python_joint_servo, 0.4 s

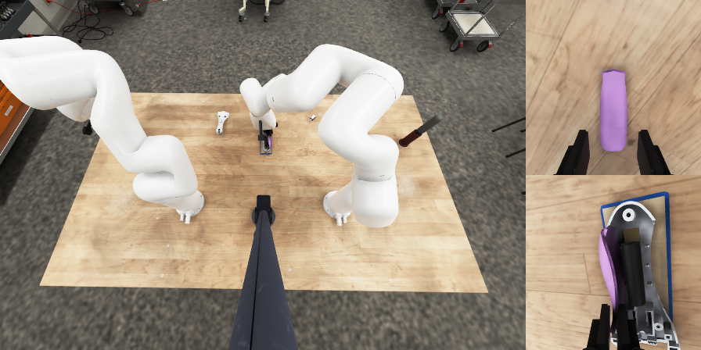R joints 80 28 -37 116 7 54 -133, 411 -21 55, -2 -29 -96, 11 95 -29, 6. L joints -7 26 -42 122 27 41 55, 393 697 56, 1 0 -100, 85 53 0, 44. Camera -104 1 782, 36 0 -93, 1 -100 0
right.servo_j([1.394, 0.494, -0.639, 2.019, 0.119, 0.947, -2.328])
right.gripper.move(0.006)
left.servo_j([-0.127, 0.457, -0.731, 2.121, 0.467, 0.724, 0.967])
left.gripper.move(0.044)

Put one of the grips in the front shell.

right.servo_j([1.391, 0.497, -0.636, 2.020, 0.119, 0.945, -2.330])
right.gripper.move(0.000)
